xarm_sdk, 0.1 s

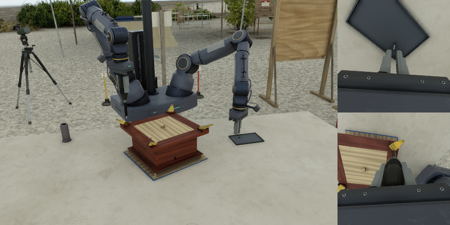R 346 -295 312, 1 0 -100, -95 -31 -1, 31. L 492 229 36, -3 -2 -100, 36 -93 1, 10. Base. Camera 1470 -656 659, -83 42 -37, 47 88 -3
right.set_servo_cartesian([346.4, -294.7, 311.5, -179.5, -0.1, -72.0])
right.set_gripper_position(243)
left.set_servo_cartesian([492.3, 229.4, 35.9, 179.6, 1.7, 21.0])
left.set_gripper_position(77)
base.move(0.0, 0.0, 0.0)

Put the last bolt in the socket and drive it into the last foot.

right.set_servo_cartesian([346.7, -294.7, 311.8, -179.6, 0.0, -72.0])
right.set_gripper_position(166)
left.set_servo_cartesian([492.1, 229.3, 32.2, 179.7, 1.2, 18.9])
left.set_gripper_position(84)
